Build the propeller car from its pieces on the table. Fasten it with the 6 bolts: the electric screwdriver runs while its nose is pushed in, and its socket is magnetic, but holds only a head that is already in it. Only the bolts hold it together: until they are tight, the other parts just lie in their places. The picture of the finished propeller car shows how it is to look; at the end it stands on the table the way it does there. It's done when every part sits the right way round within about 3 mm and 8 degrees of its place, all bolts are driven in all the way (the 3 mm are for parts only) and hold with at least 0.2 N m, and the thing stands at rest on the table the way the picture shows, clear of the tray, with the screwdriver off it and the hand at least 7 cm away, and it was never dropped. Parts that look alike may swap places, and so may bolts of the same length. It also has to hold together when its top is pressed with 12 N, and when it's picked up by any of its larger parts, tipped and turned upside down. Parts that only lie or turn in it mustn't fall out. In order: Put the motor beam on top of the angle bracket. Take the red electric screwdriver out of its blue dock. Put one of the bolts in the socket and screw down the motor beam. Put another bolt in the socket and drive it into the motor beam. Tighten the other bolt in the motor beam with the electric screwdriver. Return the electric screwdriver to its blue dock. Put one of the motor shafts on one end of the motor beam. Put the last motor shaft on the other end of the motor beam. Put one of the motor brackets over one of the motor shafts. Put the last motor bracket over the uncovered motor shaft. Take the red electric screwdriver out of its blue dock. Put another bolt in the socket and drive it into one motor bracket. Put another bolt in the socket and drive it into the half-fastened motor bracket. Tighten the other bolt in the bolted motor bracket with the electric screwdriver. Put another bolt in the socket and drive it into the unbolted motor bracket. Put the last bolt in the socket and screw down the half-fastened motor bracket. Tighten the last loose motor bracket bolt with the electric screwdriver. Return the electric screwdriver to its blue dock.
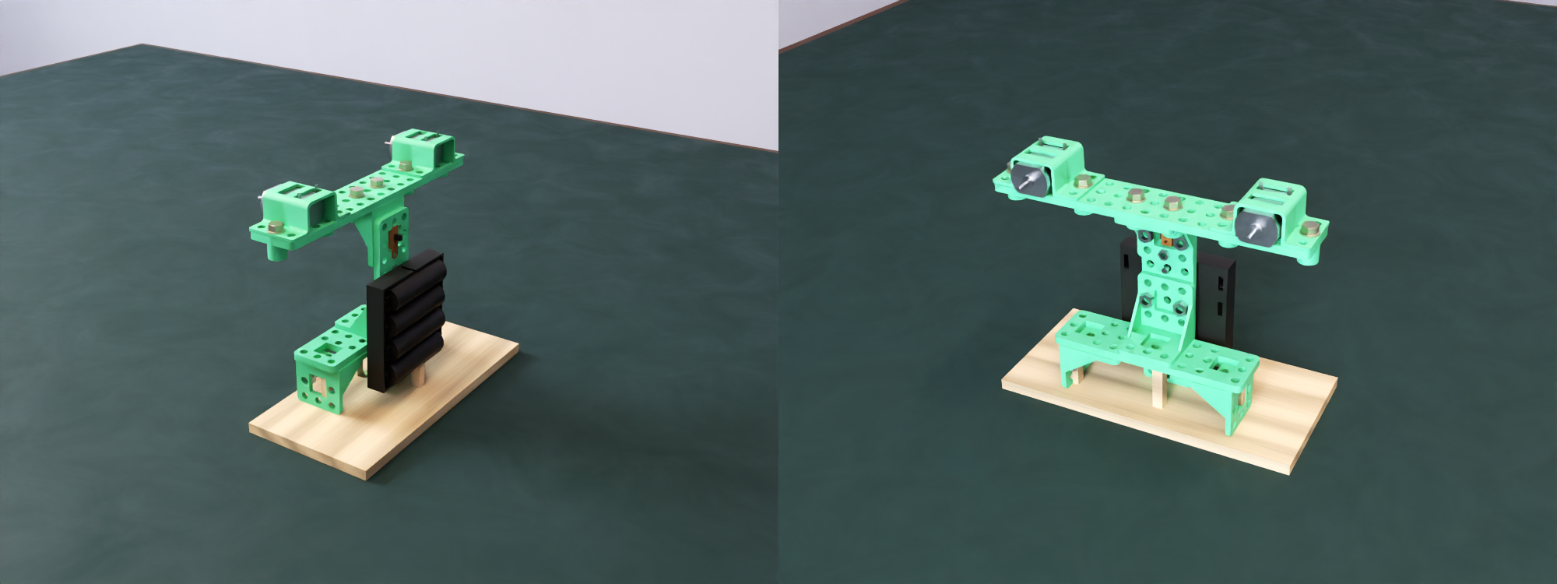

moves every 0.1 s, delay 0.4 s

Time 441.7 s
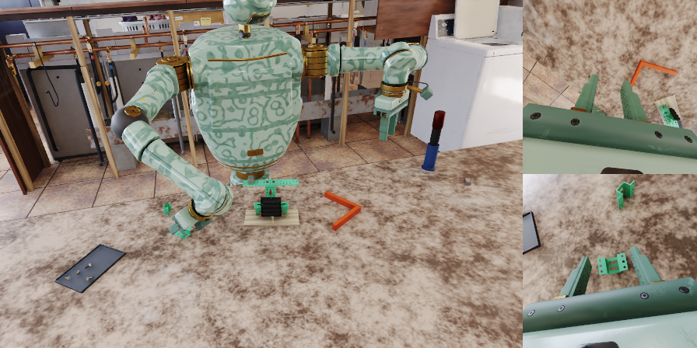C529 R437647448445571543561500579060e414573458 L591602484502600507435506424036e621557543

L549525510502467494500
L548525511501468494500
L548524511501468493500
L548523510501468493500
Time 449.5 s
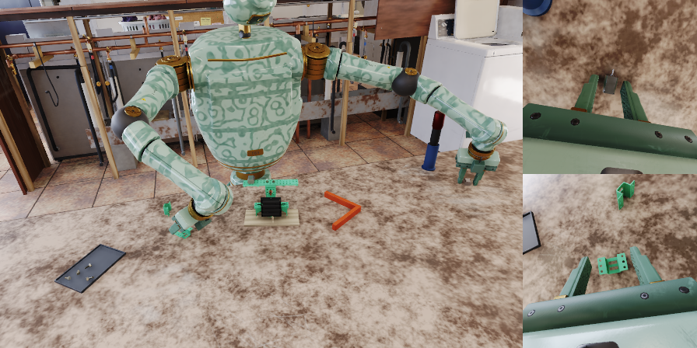C529 R437647448444571543561500579060e414573458 L669655503508597525594501466036e618575537

hold
hold
hold
hold
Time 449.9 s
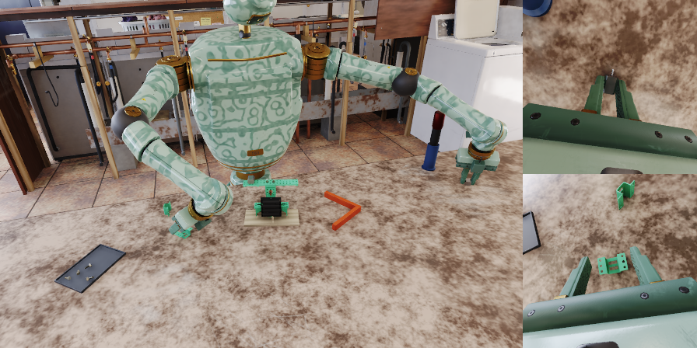C529 R437647448444571543561500579060e414573458 L670654503508597525594501466019e618575537

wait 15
L500495500
L500488500
L495483500500499500500
L487481498
L476481495500498500500
L464479492500497500500
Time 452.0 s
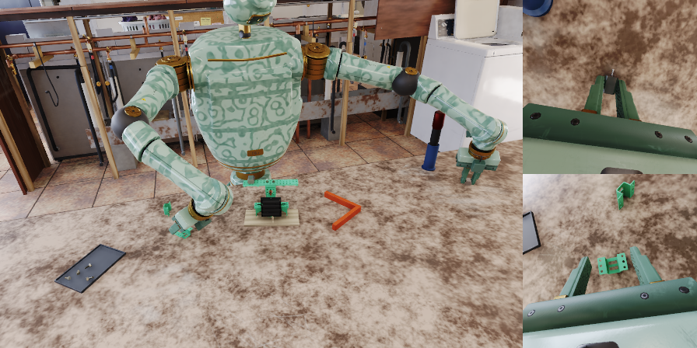C529 R437647448444571543561500579060e414573458 L670653503508597525594501466019e618575537

L455479491500497500500
L450480491500497501500
L448483490501497501500
L448485490501497501500e501492501
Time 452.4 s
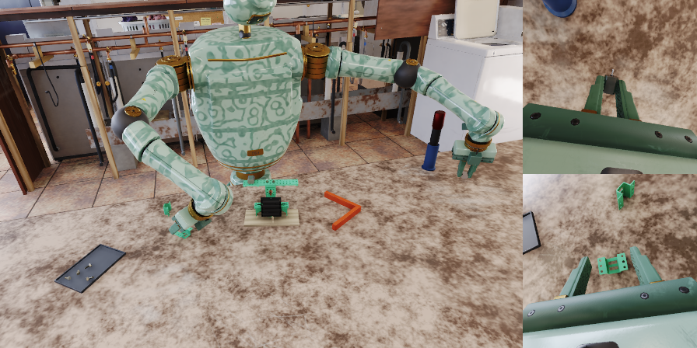C529 R437647448444571543561500579060e414573458 L662645501509597524595500468019e620570543

L447486489500497501500
L446486489500496501500
L445487489501496501500
L445488489501497501500
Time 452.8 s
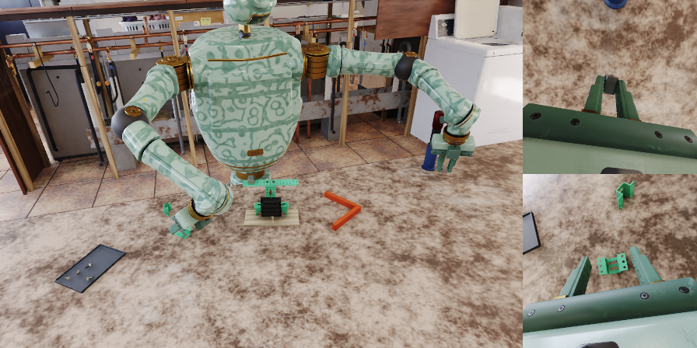C529 R437647448444571543561500579060e414573458 L641638496509597524596499472019e622566550

L445488489501497501500
L445487489500497501500
L446487489500497501500
L447487488500497501500
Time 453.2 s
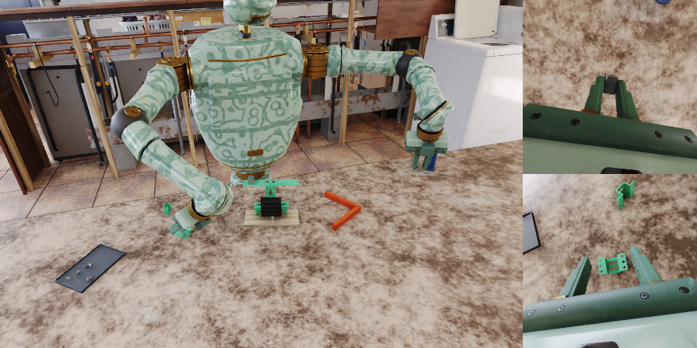C529 R437647448444571543561500579060e413573458 L618632492507597525597499476019e622563548

L447489487501496501500
L446491487e486491464
L445491487500497500500
L444491488499496500500
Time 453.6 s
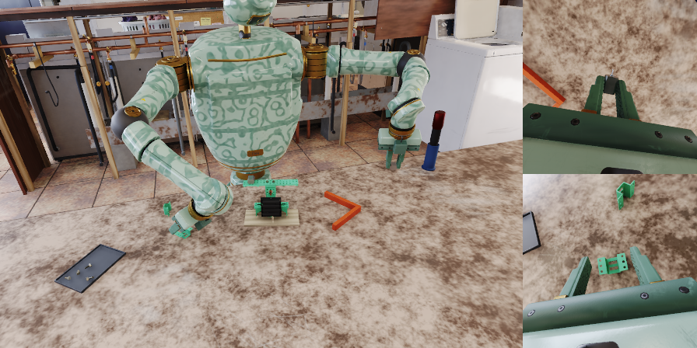C529 R437647448444571543561500579060e413573458 L595627487506597524598499481019e620562539

L445492488500497501500
L446491488500497501500
L447491489500497500500
L447492490500497500500
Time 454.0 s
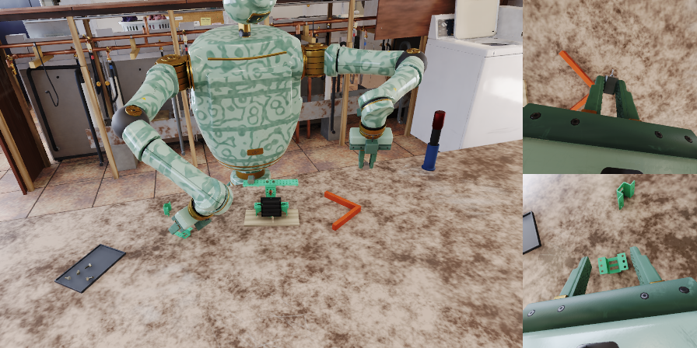C529 R437647448444571543561500579060e414572458 L572623481505597525599498486019e614559524

L446495490500497501500
L445497490500497501500
L447499490500497501500
L452501490499497501500
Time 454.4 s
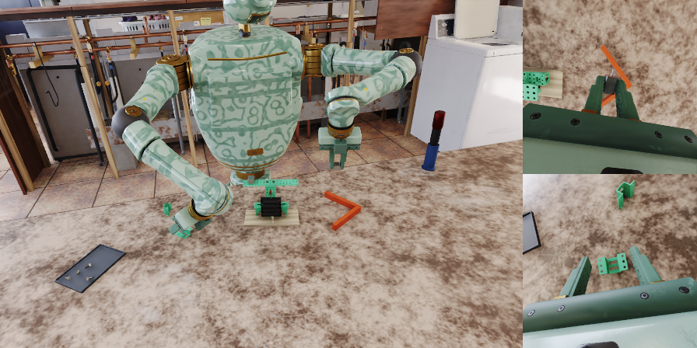C529 R437647448444571543561500579060e414573458 L549619476504597525599498490019e603555508

L463504492499497501500
L476507495
L488506498
hold
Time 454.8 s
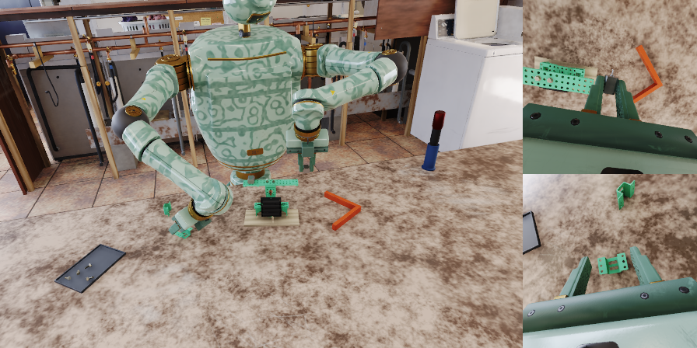C529 R437647448444571543561500579060e414572458 L526619472503597526600498494019e587553494

L499500500
hold
hold
hold
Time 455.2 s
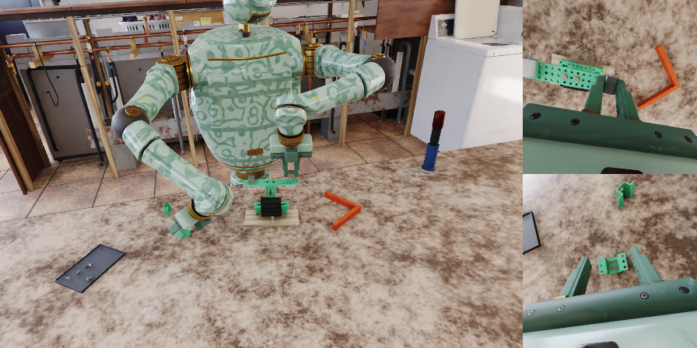C529 R437647448444571543561500579060e414573458 L517621470502597525600499496019e578555489

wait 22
L499502500501500500500
L498505500501500501500e499509498
L498506500501500501500
L499505500
L499503500
L499503501
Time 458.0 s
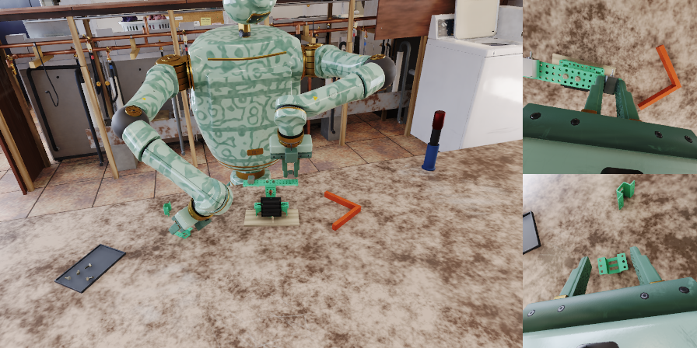C529 R437647448444571543561500579060e414572458 L517622470502597526600499496019e578555489

L500502501
hold
hold
hold
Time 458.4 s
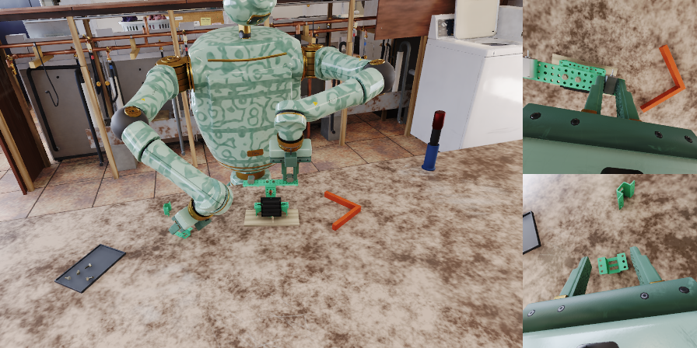C529 R437647448444571543561500579060e413573458 L516624469501596527600500496019e578558488

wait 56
R500501500
R500505500
R501509500
R501510500
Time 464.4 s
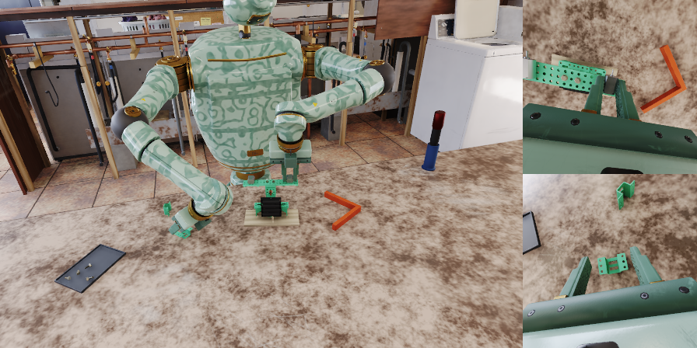C529 R437647448444571543561500579060e413573458 L516625470501596527600500496019e578558488

R501510500499500499500
R500508500
R500506500
R500503500
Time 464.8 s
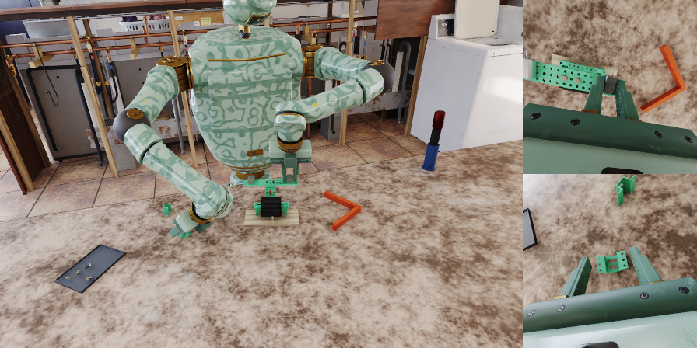C529 R437650448444571543561500579060e414574458 L516625470501596527600500496019e578558488

hold
R500499501500500500483
hold
R500500500
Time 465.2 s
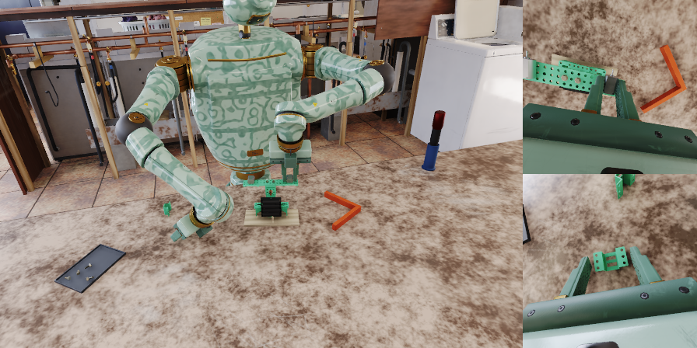C529 R437653448445572543561500579060e415577459 L516625470501596527600500496019e578558488

R500500500
hold
R500499501500500500495
hold
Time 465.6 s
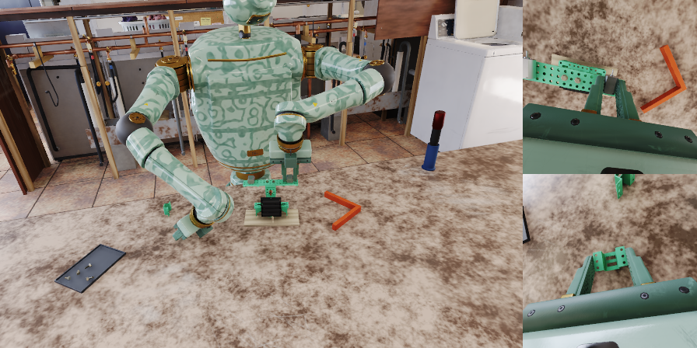C529 R437653448445572543561500579047e415577459 L516625470501596527600500496019e578558488

hold
R500500500
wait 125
L500500500500500500514
R499496500 L500500500500500500512
R499490500
R500488501501499495500
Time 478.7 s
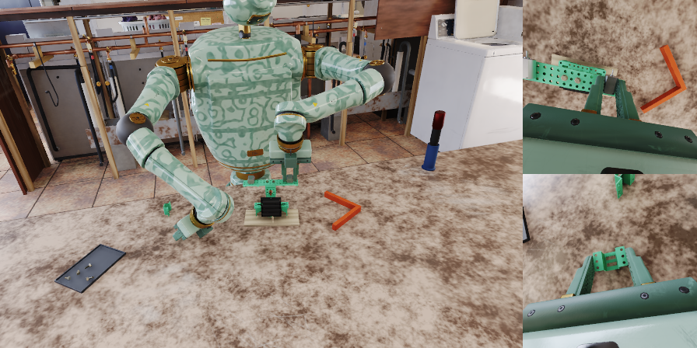C529 R437653448445572543561500579047e415577459 L516625470501596527600500496019e578558488

R501492502502497488500
R500495501503496481500 L499495501
R500496500504495475500 L500487501
R501496500503493472500 L502479502
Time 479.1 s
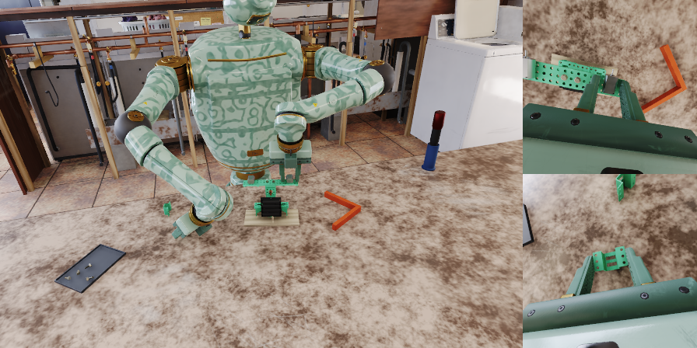C529 R437651448446572543561499579047e415576459 L516625469501596527600500496031e578559488

R501496500501492470500 L505472502499500500500
R502496501499492470500 L513467503498500500500
R502498501498492470500 L522464506497500500500
R502501501496491470500 L530463509497500500500
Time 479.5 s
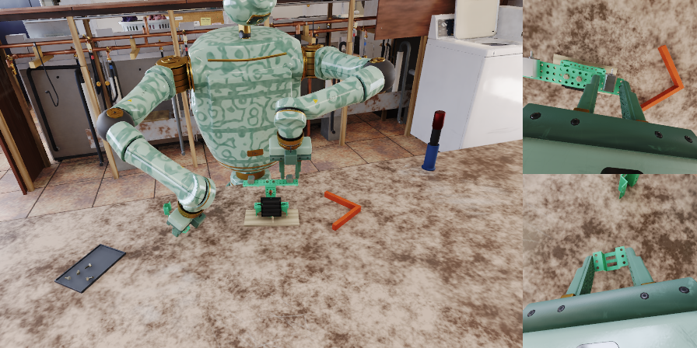C529 R438648448467584543551478583047e403574461 L516621470501596527600500496031e578557489

R502503501494491471500 L536463511497500500500
R501504501492492471500 L539465512497500500500
R501504501491492472500 L542468513497501499500
R501504501489492472500 L544472514497501499500
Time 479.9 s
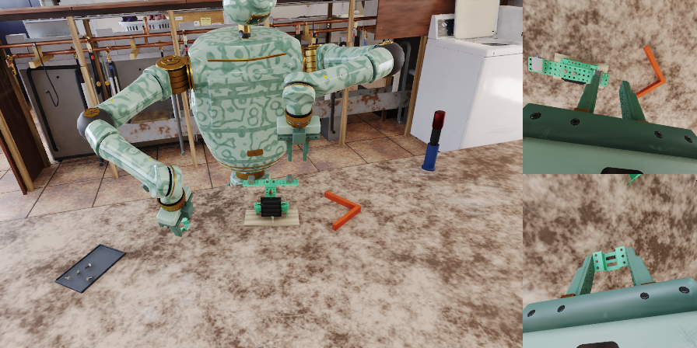C529 R438647448502592539526462589047e386576469 L523607471500597523600500496031e584547493

R500504500487492472500 L544475514498500499500e528494536
R500504500487493475500e482504524 L539482512498500499500
R501503500488494478500 L532491510
R500501500489496482500 L522498508499500500500
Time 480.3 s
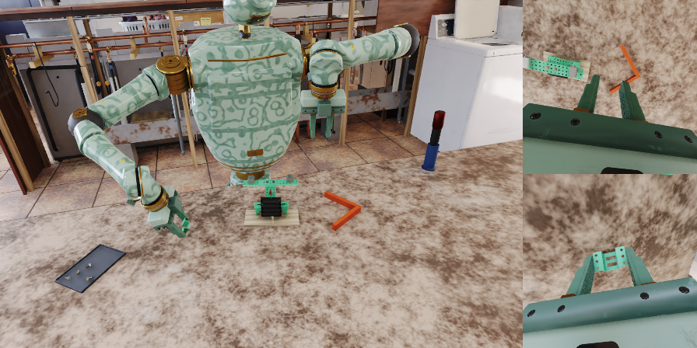C529 R439648448536588530498468595047e373580480 L540592476500599517600500496031e597538506

R500504502491497487500 L513508505
R500502500494499492500 L506507501499500499500
hold
R500500501500500499500
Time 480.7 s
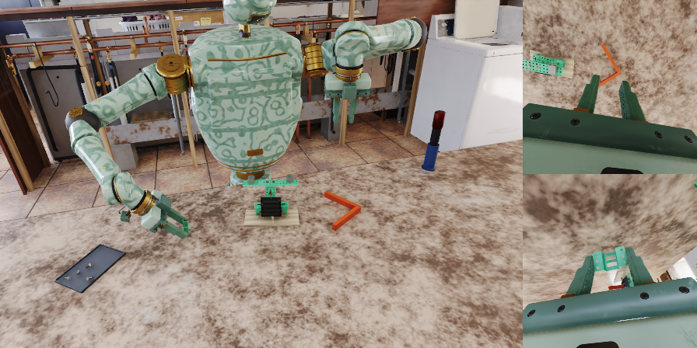C529 R439650448562576520481490598047e365581490 L556586481500599514600500496031e608536520

R500500501
hold
hold
hold
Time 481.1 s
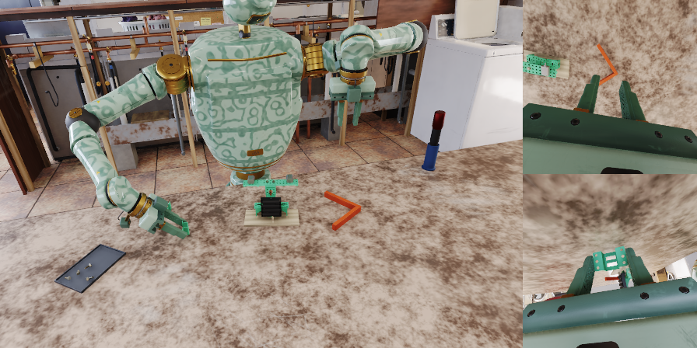C529 R439650448570570515479500598047e363582494 L558588482501599513600500496031e610538523

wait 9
R500502501500501500500
R501504501500502500500
R501504501500502500500
R500503500
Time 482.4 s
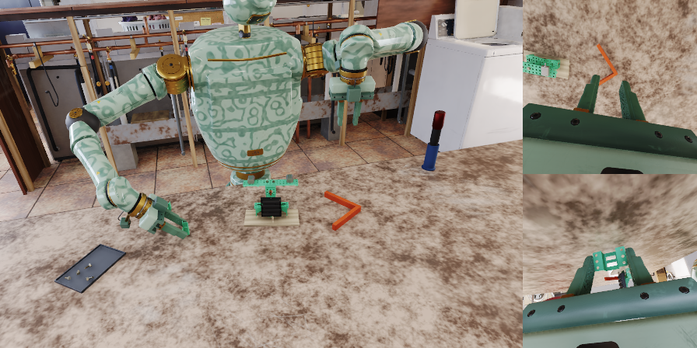C529 R439650448570570516479499598047e363583494 L558588482501599513600500496031e610538523

hold
hold
R500500501
hold
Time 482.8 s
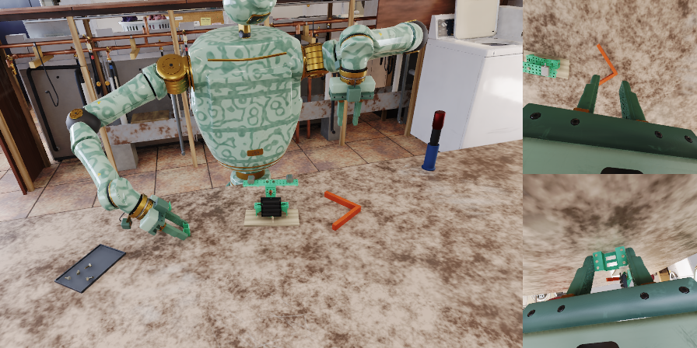C529 R439652448570570514481499598047e363583494 L558588482501599513600500496031e610538523

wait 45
R500500500500500500514
hold
hold
hold
hold
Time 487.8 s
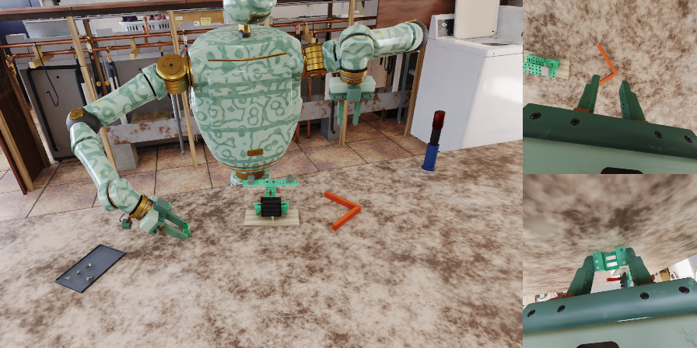C529 R439652448570570514481499598047e363583494 L558588482501599513600500496031e610538523

hold
R500498501
R500492501
R500485500
R500482500499500502500
R500483500499500505476
R500488501498500512500
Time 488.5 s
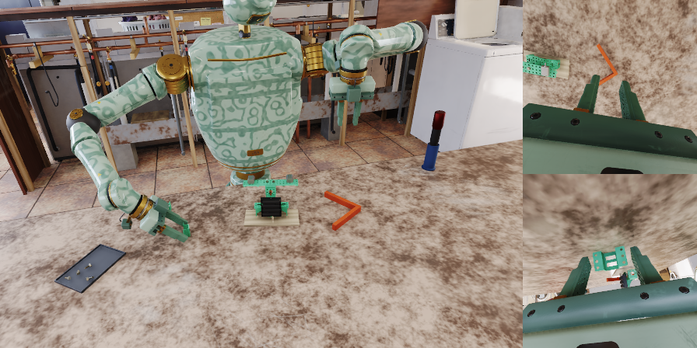C529 R439652449570570514481499598061e363583494 L558588482501599513600500496031e610538523

R501494501496499519500
R502499501495499524500
R503502501494500527500
R503503500493500529500
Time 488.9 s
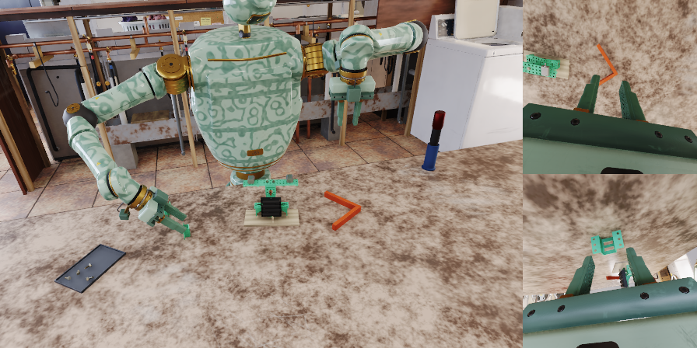C529 R439645448566574513481499598037e362580495 L558588482501599513600500496031e610538523

R502503500493499529500
R501503500494499529500
R501503501494500529500
R501503501494500529500
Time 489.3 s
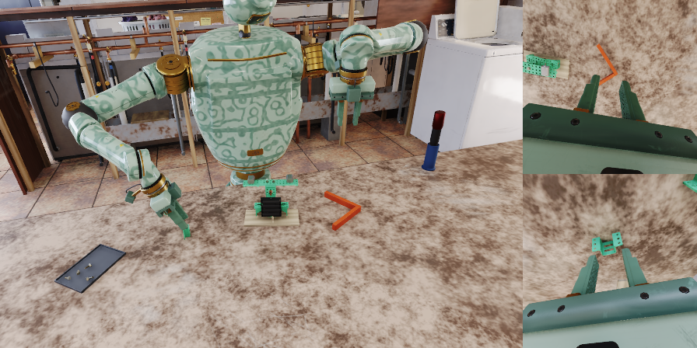C529 R440645449535594507481500598037e365577490 L558588482501599513600500496031e610538523

R501503501494499530500e547490464
R501504502494499530500e555482463
R501503502494500529500e562477467
R499502501495500528500e564479474
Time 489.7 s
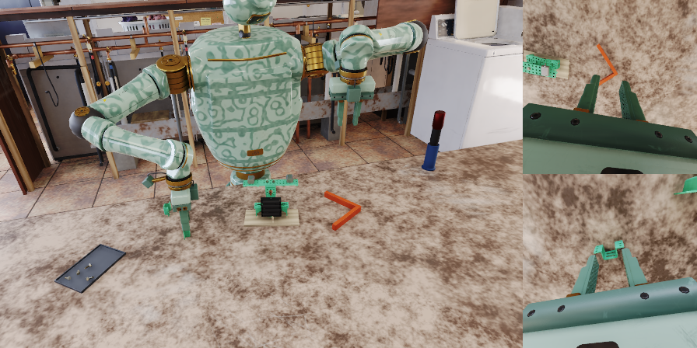C529 R440647449493600498480501598037e376577477 L558588482501599513600500496031e610538523

R499502500496500525500
R499502500497500519500
R500501500498500513500
R500500501499500507500
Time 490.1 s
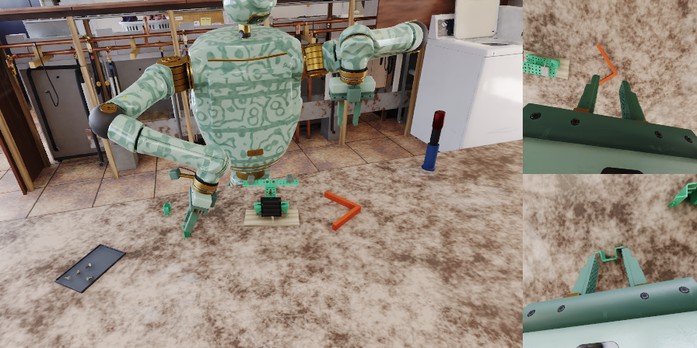C529 R441649449452587489479501598037e398571462 L558588482501599513600500496031e610538523

hold
hold
hold
hold
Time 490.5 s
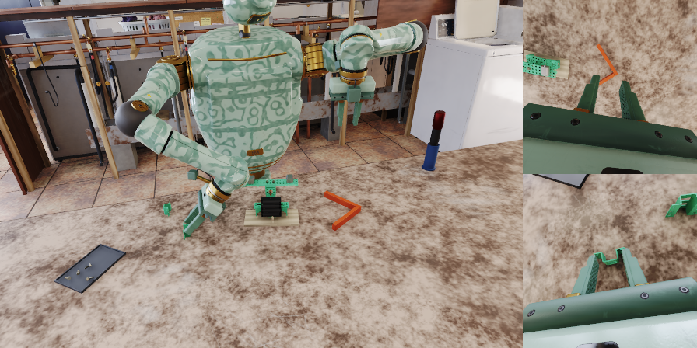C529 R440650449432572486479500598037e417569457 L558588482501599513600500496031e610538523

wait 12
R500503500
R500507500
R501509501
R500508501
R500504500
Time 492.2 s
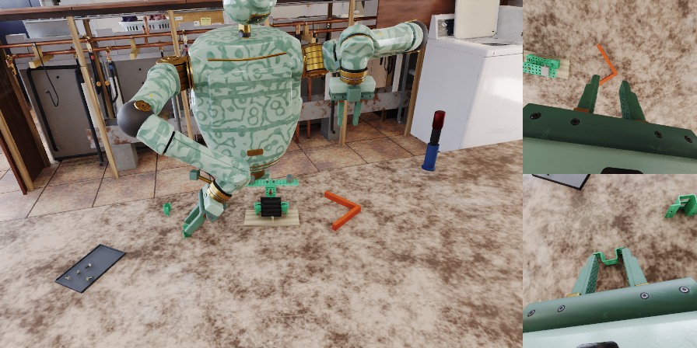C529 R440650449431571486479499598037e419569457 L558588482501599513600500496031e610538523

R500501500
hold
R500500501500500500482
hold
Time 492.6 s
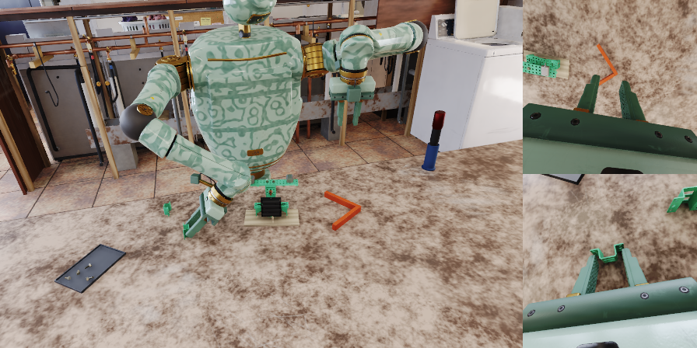C529 R440653449431571486479499598037e420571457 L558588482501599513600500496031e610538523

hold
hold
hold
hold
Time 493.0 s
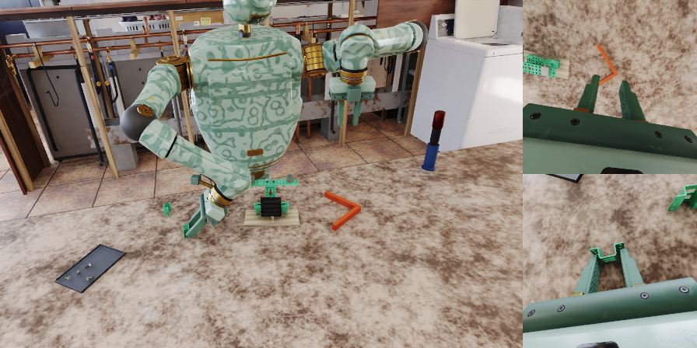C529 R440653449431571486479499598023e420572457 L558588482501599513600500496031e610538523

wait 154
R500498500
R500492500
R500485501502499500500
R504479503511496497500
R508475505521493495500
R515472508527491492500
R520471511530489490500
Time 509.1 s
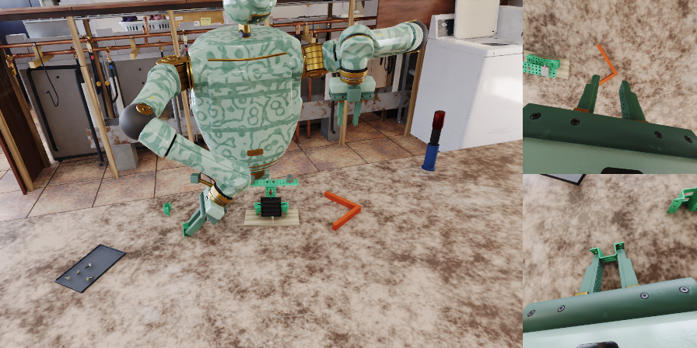C529 R440651449431571486479499598023e420571457 L558588482501599513600500496031e610538523

R524471513531488487500
R526472515530487485500
R528473514528487483500
R530474514527487482500
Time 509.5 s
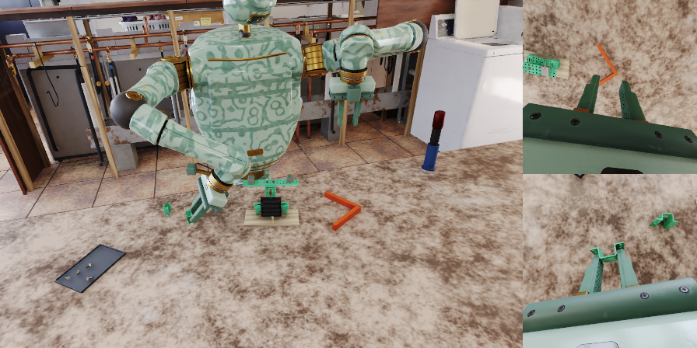C529 R445640452439579503466471590023e416563457 L558588482501599513600500496031e610538523

R532475514526486480500
R533477515525486478500
R533477516523487476500
R533478517521487475500
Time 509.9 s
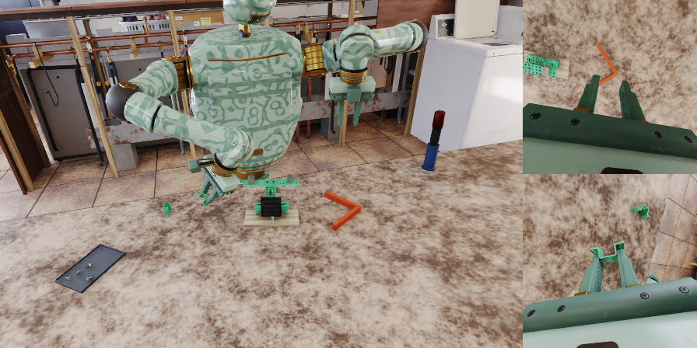C529 R457628457456585528441449562023e415557457 L558588482501599513600500496031e610538523

R534482516519488474500
R535487515517489474500
R530494513514491477500
R523502510510494481500
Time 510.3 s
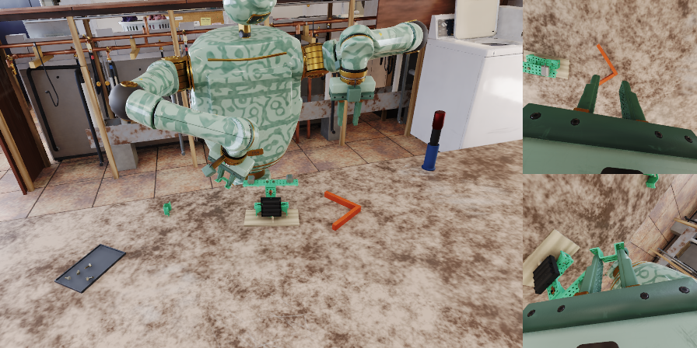C529 R471617463476582551415457529023e417557457 L558588482501599513600500496031e610538523

R514507507507496485500
R506509505505497489500
R502507503503498494500
hold
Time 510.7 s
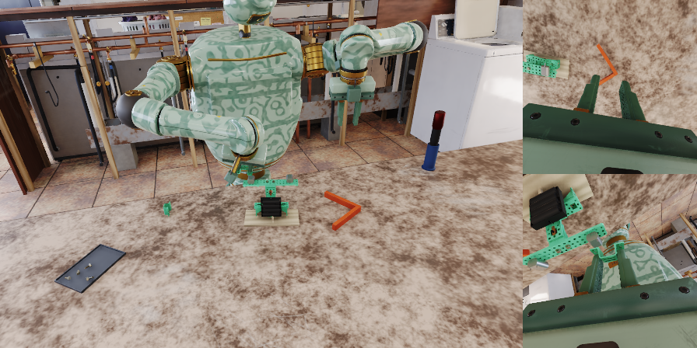C529 R484613469495574567401486507023e420562456 L558588482501599513600500496031e610538523

hold
hold
hold
hold
